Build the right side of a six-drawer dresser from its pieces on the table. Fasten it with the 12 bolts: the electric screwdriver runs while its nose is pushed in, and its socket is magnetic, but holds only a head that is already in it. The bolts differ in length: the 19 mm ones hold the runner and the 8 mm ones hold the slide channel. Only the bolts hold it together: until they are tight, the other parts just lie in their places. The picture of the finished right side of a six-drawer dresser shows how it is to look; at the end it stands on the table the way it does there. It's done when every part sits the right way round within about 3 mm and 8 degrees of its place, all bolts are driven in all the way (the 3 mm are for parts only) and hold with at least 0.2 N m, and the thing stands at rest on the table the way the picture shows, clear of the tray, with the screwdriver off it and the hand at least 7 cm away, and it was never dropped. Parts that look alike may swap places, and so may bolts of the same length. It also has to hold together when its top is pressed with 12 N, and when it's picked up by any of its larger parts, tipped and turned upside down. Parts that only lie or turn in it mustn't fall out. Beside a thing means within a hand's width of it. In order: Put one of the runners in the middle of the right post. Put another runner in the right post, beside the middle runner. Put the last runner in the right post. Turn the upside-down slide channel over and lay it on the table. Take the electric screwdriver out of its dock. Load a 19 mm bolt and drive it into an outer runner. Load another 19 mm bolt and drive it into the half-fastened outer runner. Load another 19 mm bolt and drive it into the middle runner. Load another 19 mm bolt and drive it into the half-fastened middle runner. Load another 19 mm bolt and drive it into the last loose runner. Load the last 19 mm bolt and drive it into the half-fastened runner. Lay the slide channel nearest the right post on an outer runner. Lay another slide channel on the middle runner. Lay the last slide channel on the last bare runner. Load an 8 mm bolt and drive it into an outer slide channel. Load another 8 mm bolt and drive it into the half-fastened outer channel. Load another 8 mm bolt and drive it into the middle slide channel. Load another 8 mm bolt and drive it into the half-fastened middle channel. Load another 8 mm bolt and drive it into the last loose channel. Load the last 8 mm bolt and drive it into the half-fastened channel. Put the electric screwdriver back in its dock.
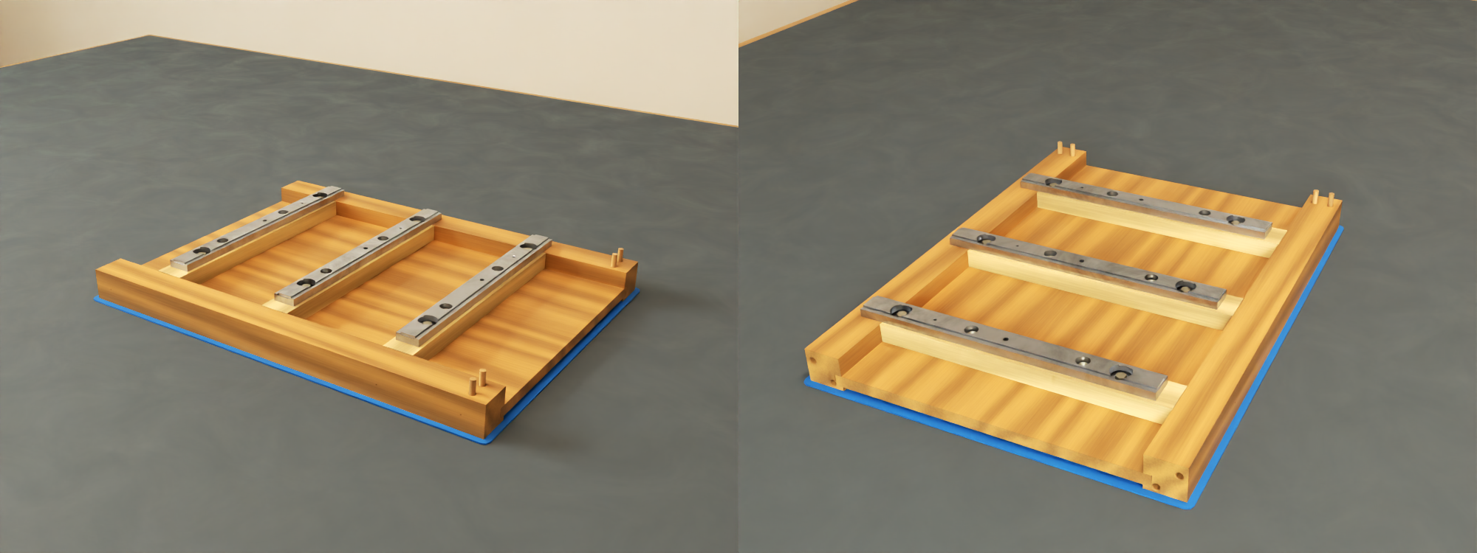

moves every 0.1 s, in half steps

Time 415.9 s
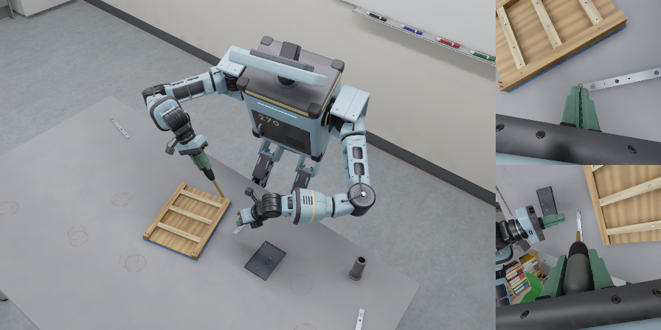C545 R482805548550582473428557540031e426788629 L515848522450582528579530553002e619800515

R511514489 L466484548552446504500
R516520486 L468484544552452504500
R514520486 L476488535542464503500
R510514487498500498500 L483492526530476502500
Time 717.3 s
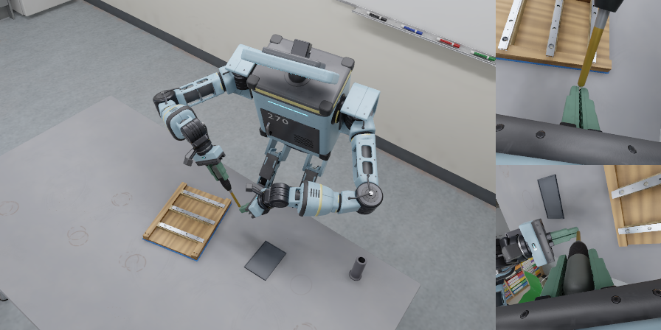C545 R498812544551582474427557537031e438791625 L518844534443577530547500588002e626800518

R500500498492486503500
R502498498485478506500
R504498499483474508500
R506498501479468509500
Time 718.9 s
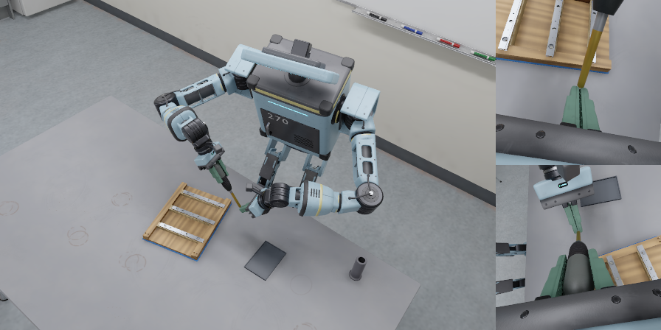C545 R499812544551582474455499411031e439793624 L518844534443577530547500588001e626800518

R502500500466444516500
R500500500466444516500
R500500500468448516500e498498500
R502498500479468509500
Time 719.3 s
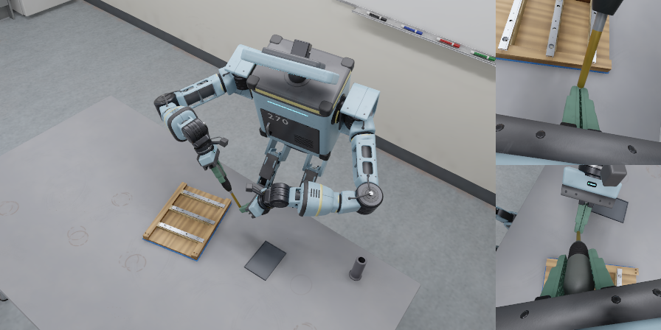C545 R499813544551582474494473404031e439794624 L518844534443577530547500588001e626800518

hold
R500498500498498500500
hold
hold
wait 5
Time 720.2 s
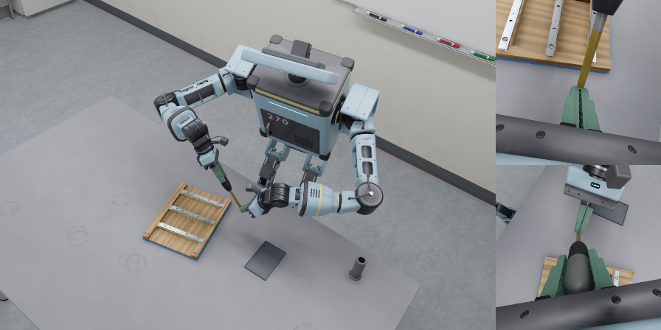C545 R499813544551582474496472404031e439794624 L518844534443577530547500588002e626800518

hold
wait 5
L500500500500500500515
L500500500500500500511
hold
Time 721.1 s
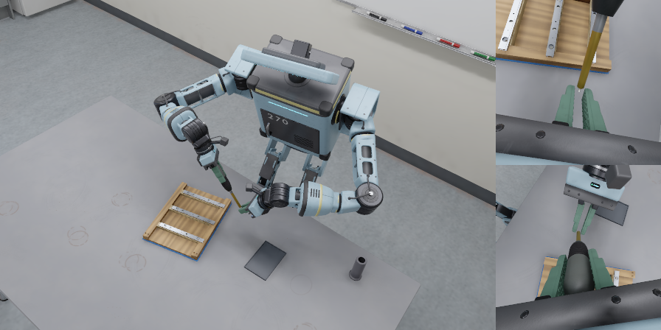C545 R499813544551582474496472404031e439794624 L518844534443577530547500588013e626800518

hold
R500496500 L500502500
R498494502 L502504500
R494488503 L504504500
R490482503502502498500 L508506497500498500504
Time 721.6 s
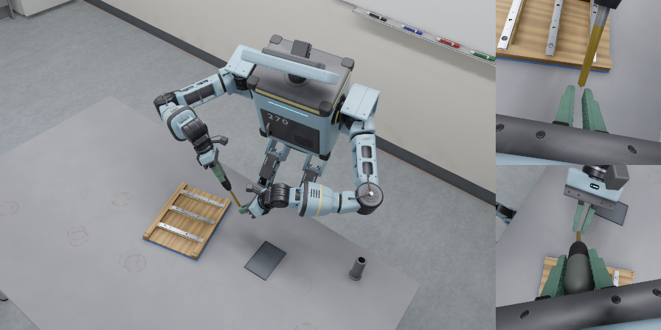C545 R499812545551582474496472404031e439793624 L518844534443577530547500588013e627801518

R484480500508510499500 L515508492499498496505
R481484488518524500500 L534506486497496490500
R479492475528538501500 L553500478496494483508
R476498463536554500500 L574494469495490477500e541462491
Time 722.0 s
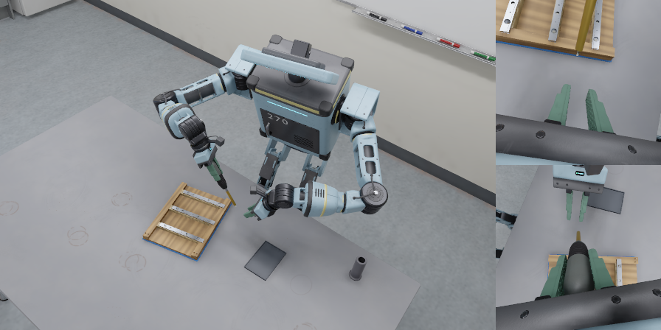C545 R494809542547585477479485403031e439789620 L526845531448581527544498590026e631799518

R475504455540564501500 L587488462495488471509
R474506450540568505500 L593486463494486469500
R474508450537570507500 L597486464492486469508
R476508453534572506500 L597484462490486469500
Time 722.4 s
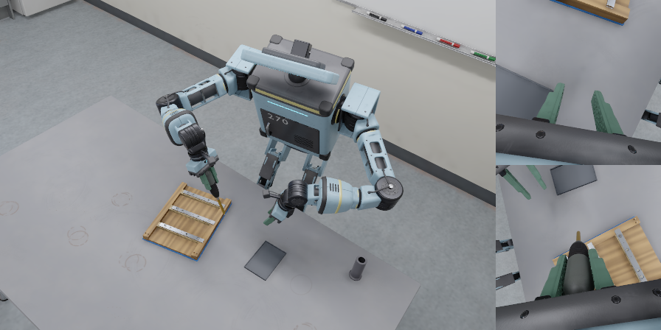C545 R489810531534593484434511426031e444784609 L546842523465592518534495594043e642790516

R477510455531574508500 L597484462490486469508
R475510455529576510500 L595484461490486469500
R476510453525576511500 L595484461490486470507e538464505
R476514453523576513500 L589484463489486472500
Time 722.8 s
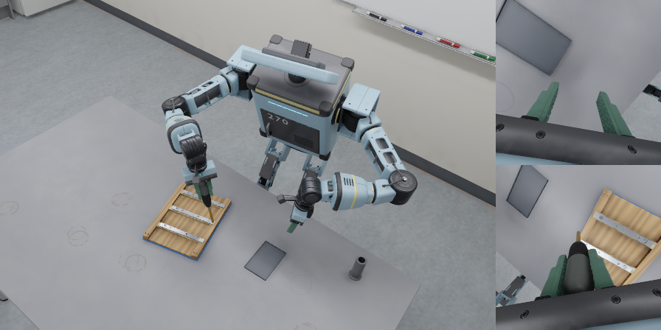C545 R483813521519598490404517477031e452779598 L567839515485599507522496597058e652782518

R478514453520574515500 L579484467489486474500
R480512453516572516500 L558486475492490481500
R481512459514566516500 L536494484496494487500
R486510470509550511500 L517498492497498494500
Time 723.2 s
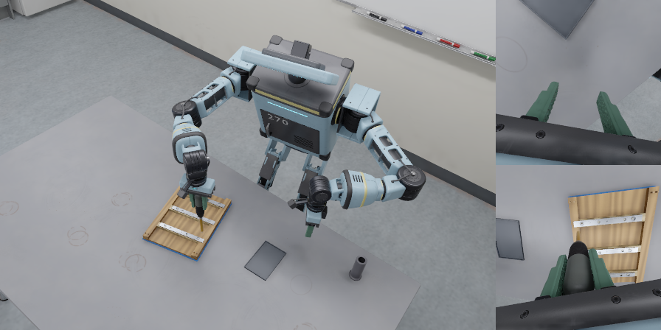C545 R479816511505600499406505533031e463775587 L580836509499600501514499599058e657779519

R490506481503532508500 L504498499498500498505
R495504491501516504500
hold
L500502500500500500497
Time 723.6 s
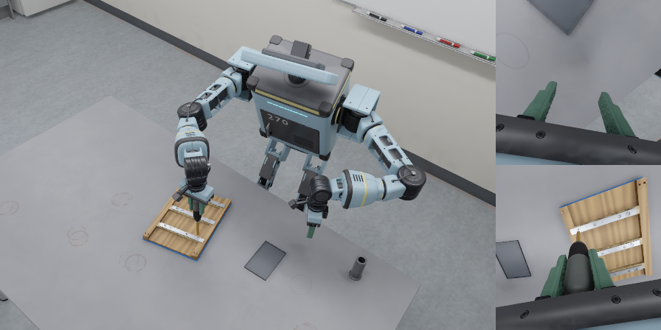C545 R477817509501600500412501547031e467774584 L581836509500600500514500599063e657778519

L500502500
hold
hold
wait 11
R500506500
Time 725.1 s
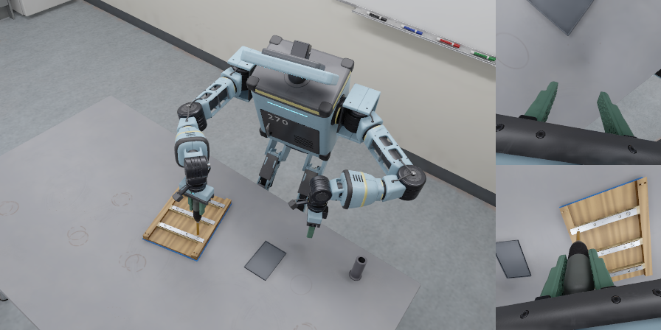C545 R477817509501600500411501547031e467774584 L581836509500600500514500599060e657779519

R500522500
R500528502
R500520502
R500510500
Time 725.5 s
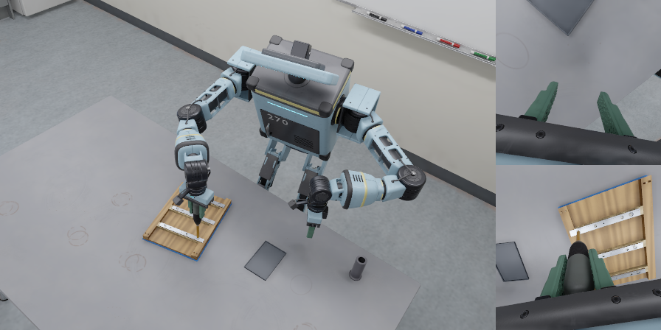C545 R477822509501600500411501547031e467777585 L581836509500600500514500599060e657779519

hold
R500502500
hold
R500500500
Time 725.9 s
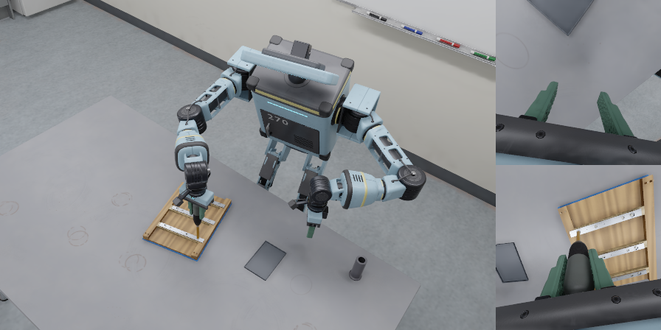C545 R477823509501600500411501547031e467777585 L581836509500600500514500599060e657779519

R500500500
hold
R500502500
hold
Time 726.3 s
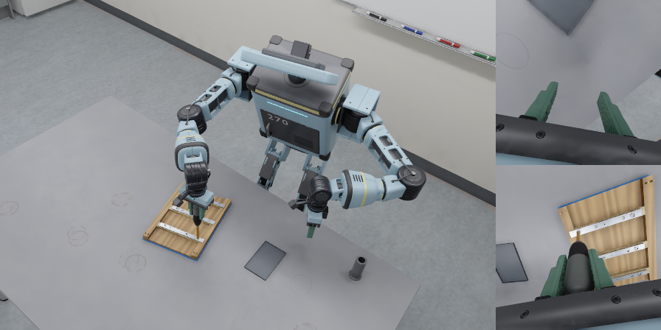C545 R477824509501600500411501547031e467777585 L581836509500600500514500599060e657779519

R500502500
hold
hold
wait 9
R500500502
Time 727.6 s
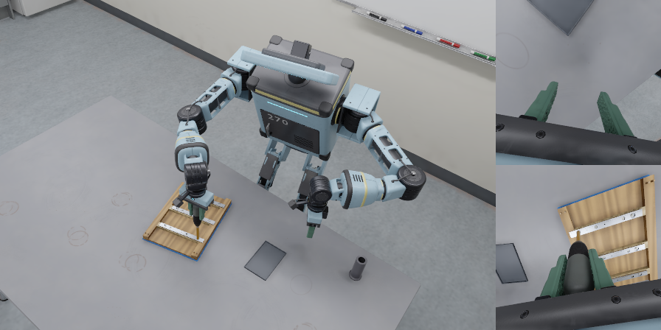C545 R477824509501600500411501547031e467778585 L581836509500600500514500599060e657779519

R500502502
R500502500
hold
R500502500
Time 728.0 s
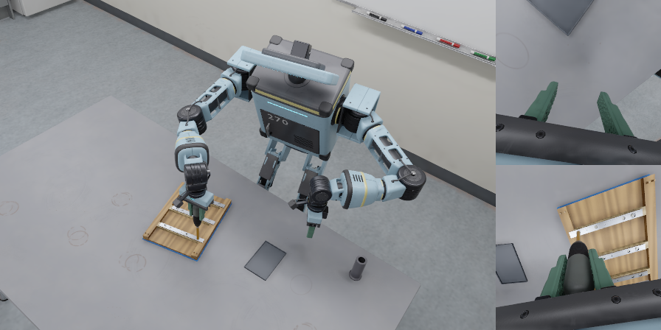C545 R477825509501600500411501547031e467778585 L581836509500600500514500599060e657779519

R500502500
R500506500
R500510500
R500512500
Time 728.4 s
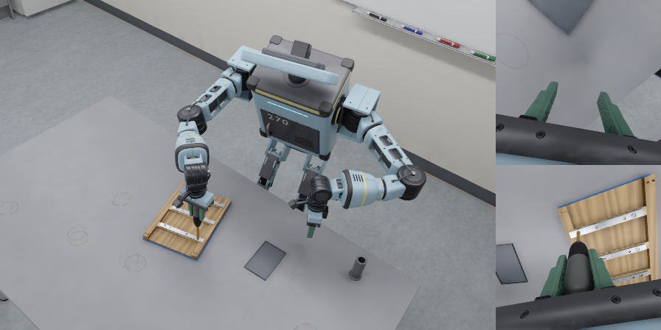C545 R477826509501600500412501547031e467778585 L581836509500600500514500599060e657779519

R500510500
R500510500
hold
hold
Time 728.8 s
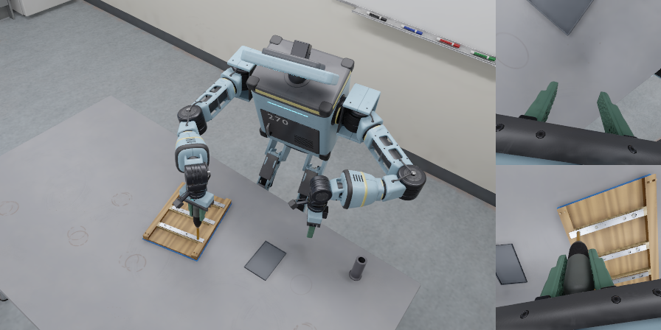C545 R477826509501600500412501547031e467778585 L581836509500600500514500599060e657779519

hold
R500510500
hold
hold
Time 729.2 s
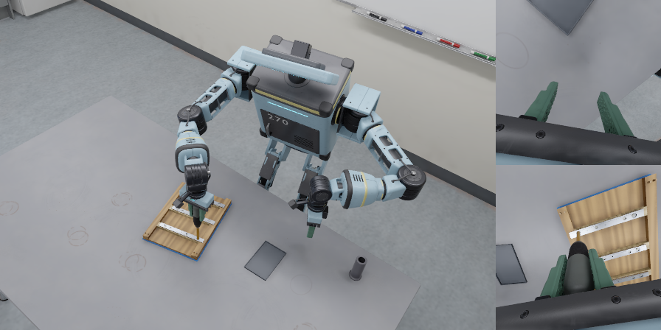C545 R477826509501600500411501547031e467778585 L581836509500600500514500599060e657779519

hold
hold
hold
hold
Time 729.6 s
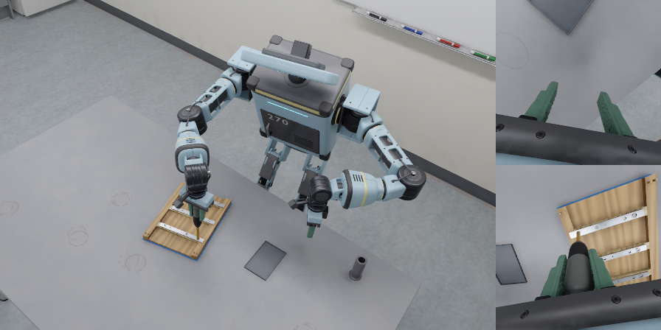C545 R477826509501600500411501547031e467778585 L581836509500600500514500599060e657779519

R500510500
hold
hold
hold
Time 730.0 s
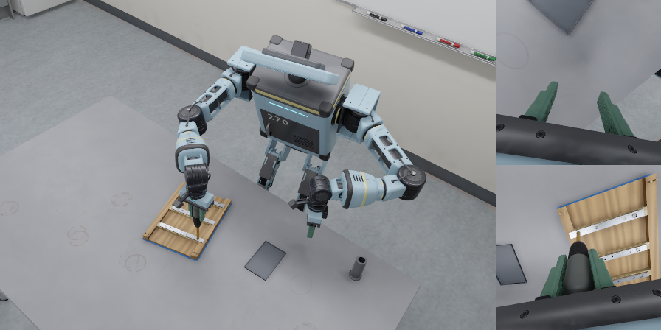C545 R477826509501600500411501547031e467779585 L581836509500600500514500599060e657779519

hold
hold
R500510500
hold
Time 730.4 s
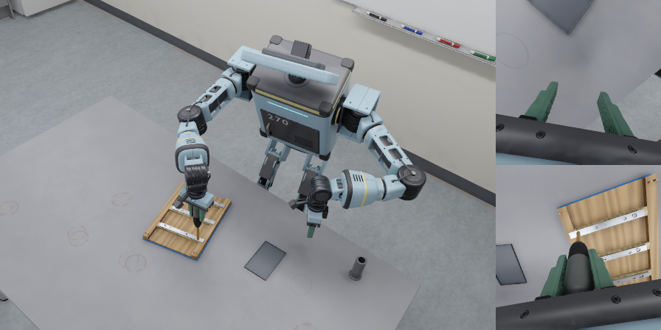C545 R477826509501600500411501547031e467779585 L581836509500600500514500599060e657779519

hold
hold
hold
R498510500
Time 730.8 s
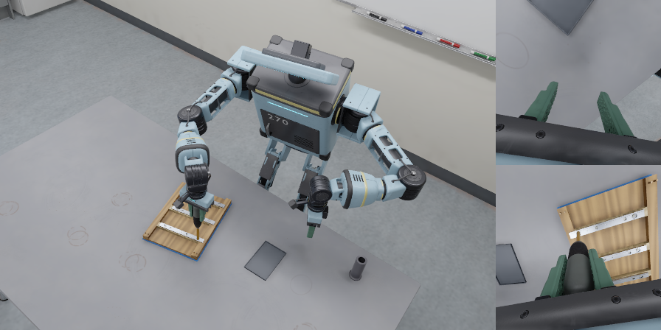C545 R477827509501600500411501546031e467779585 L581836509500600500514500599060e657779519

hold
hold
hold
hold
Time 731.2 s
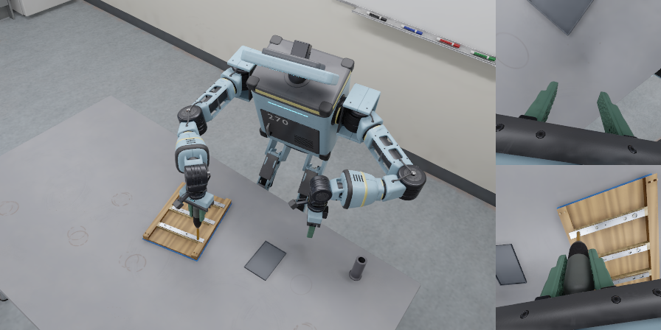C545 R477827509501600500411501546031e467779585 L581836509500600500514500599060e657779519

hold
R500506500
R500502500
R500500500
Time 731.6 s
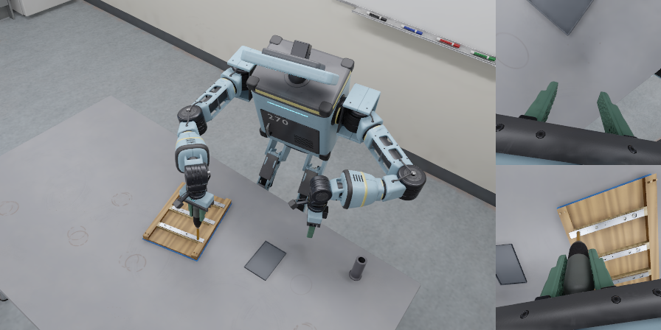C545 R477826509501600500411501547031e467779585 L581836509500600500514500599060e657779519

hold
hold
hold
hold
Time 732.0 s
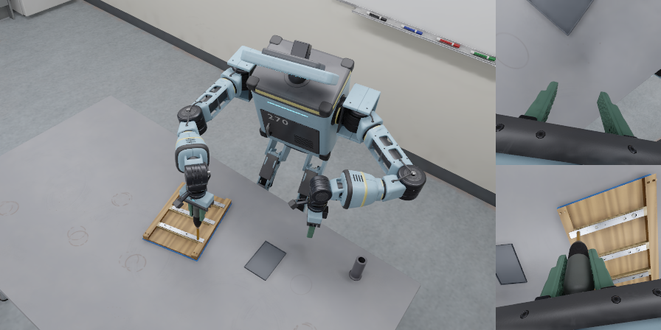C545 R477826509501600500411501547031e467778585 L581836509500600500514500599060e657779519

hold
hold
hold
hold
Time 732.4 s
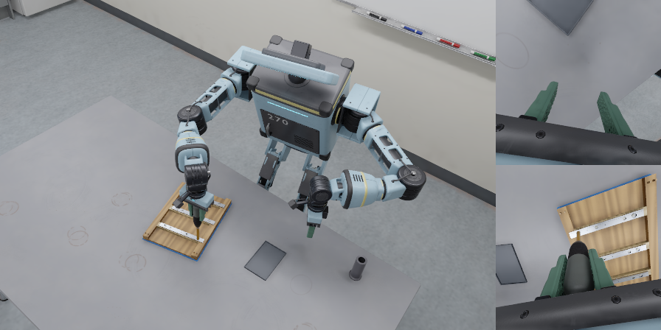C545 R477826509501600500411501547031e467778585 L581836509500600500514500599060e657779519

hold
hold
R500498500
R500492502
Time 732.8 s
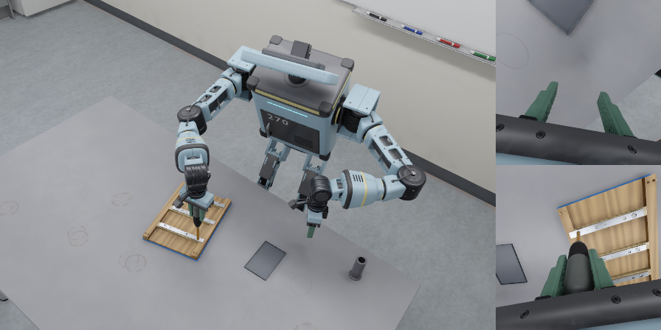C545 R477826509501600500411501547031e467778585 L581836509500600500514500599060e657779519

R500478502
R500462500
R502448500
R502444500 L500500500
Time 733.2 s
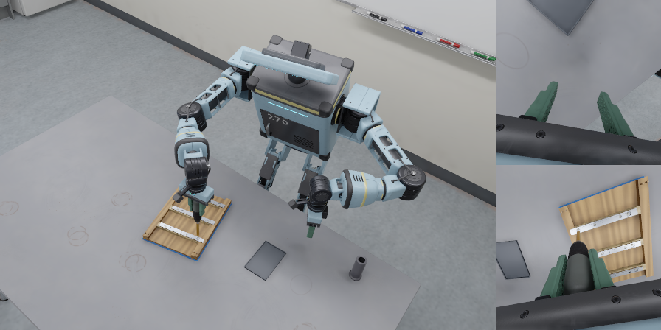C545 R477817509501600500411501547031e467775584 L581836509500600500514500599060e657779519

R500448500
R500462502
R500480502
hold
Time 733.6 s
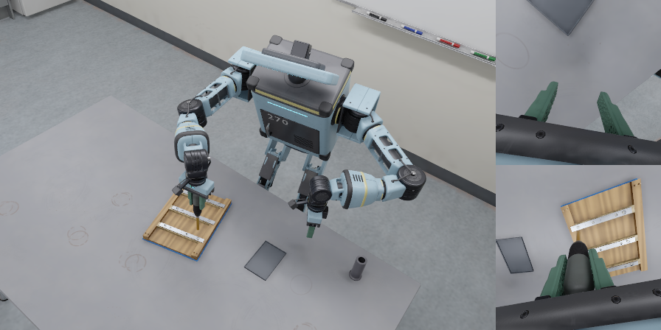C545 R477811509501600500411501546031e467770584 L581836509500600500514500599060e657778519

R500498500
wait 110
L500494500
L500490500
L500488500
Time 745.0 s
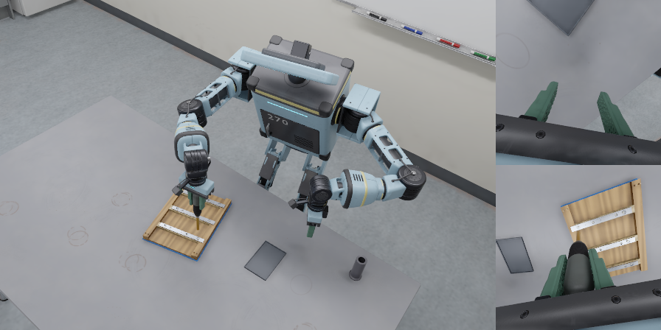C545 R477811509501600500411501547031e467770584 L581835509500600500514500599060e657778519

L500490500
L500494500
hold
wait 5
B500501500
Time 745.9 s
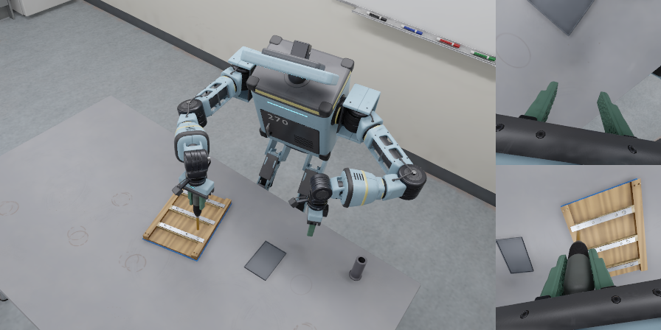C545 R477811509501600500411501547031e467770584 L581834509500600500514500599060e657778519

B500503500
B500506500
B501509500
B501512500
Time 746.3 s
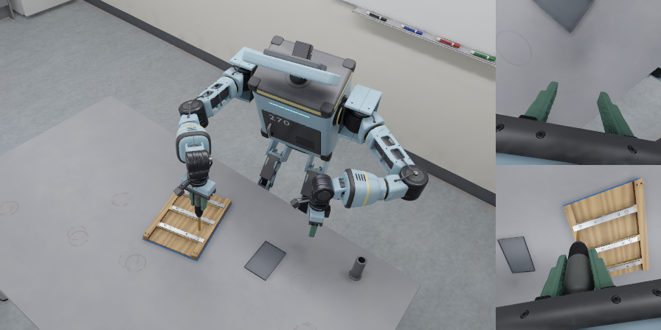C545 R479811508501600500411501547031e469770583 L583834507500600500514500599060e659778518

B501515500
B500517500
B501519500
B501522500
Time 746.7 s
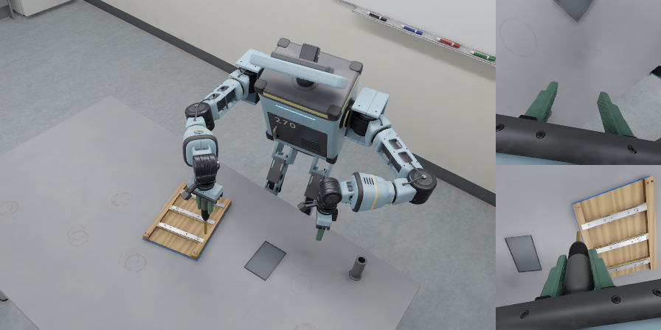C545 R486810504501600500411501547031e476770579 L589834504500600500514500599060e666778514

B501525500
B501527500
B501528500
B502530500
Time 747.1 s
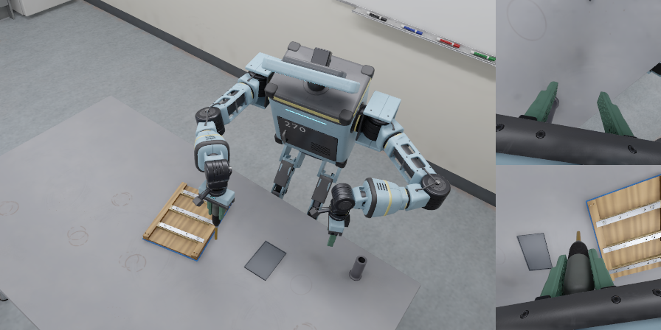C545 R496811498501600500411501546031e486770573 L599834498500600500514500599060e676778508

B502532500
B502534500
B501535500
B501536500
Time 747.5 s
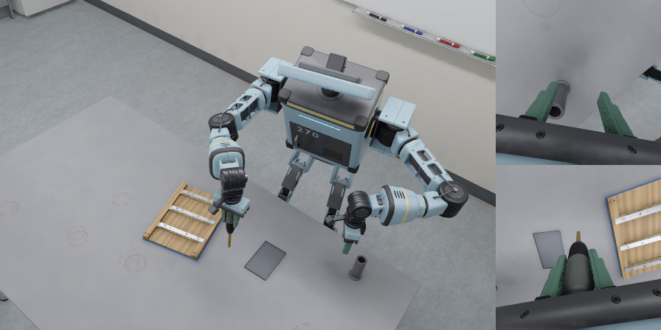C545 R509811490501600500411501546031e499770566 L612834490500600500514500599060e689778501

B502537500
B502538500
B502538499
B502539499
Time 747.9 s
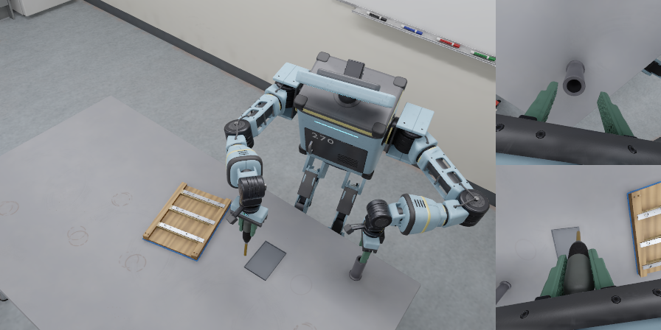C545 R523811482501600500412501547031e513770557 L626834482500600500514500599060e703778492

B502539500
B502539500
B502539500
B501538500
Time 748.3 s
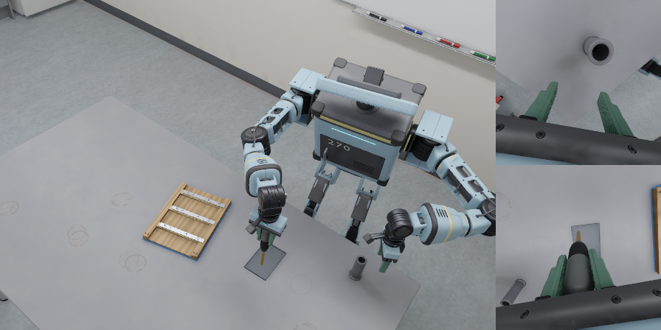C545 R538811473501600500412501547031e528770548 L641834473500600500514500599060e718778483

B501537500
L500498502 B502536500
B502535500
B502534500
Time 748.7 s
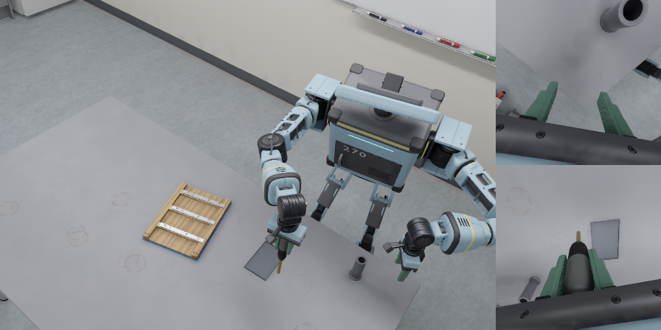C545 R552811465501600500412501547031e542770540 L655834465500600500514500599060e732778475

B501533500
B501531500
B501529500
B502527500
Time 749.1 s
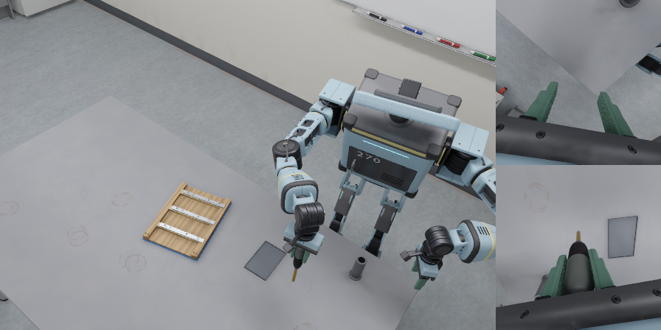C545 R564810458501600500412501547031e554770533 L668834458500600500514500599060e744778468

B502525500
B501523500
B500520500
B501517500
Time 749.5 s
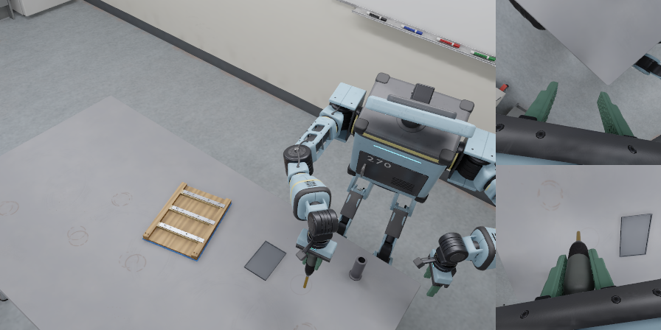C545 R573811453501600500412501547031e563770528 L676834452500600500514500599060e753778463

B501515500
B501513500
B500510500
B500506500
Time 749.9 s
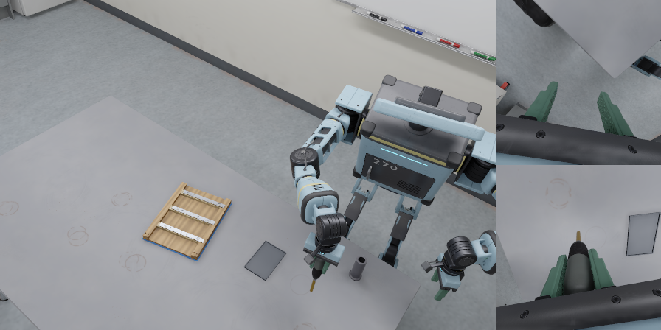C545 R578811450501600500412501547031e568770525 L681834449500600500514500599060e758778460

B500503500
hold
hold
hold
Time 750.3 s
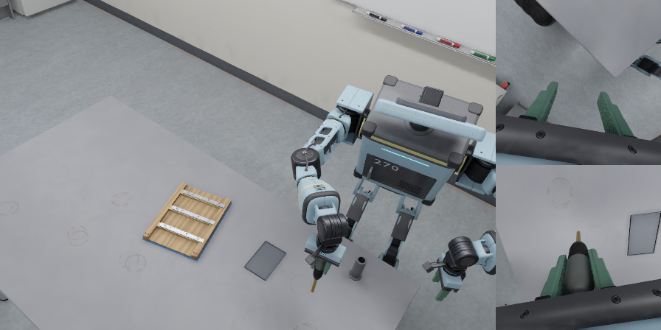C545 R578811450501600500412501547031e569770525 L682834449500600500514500599060e758778459

hold
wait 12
R504496502 L504496499
R515492510 L510484497
R530486520 L523466495
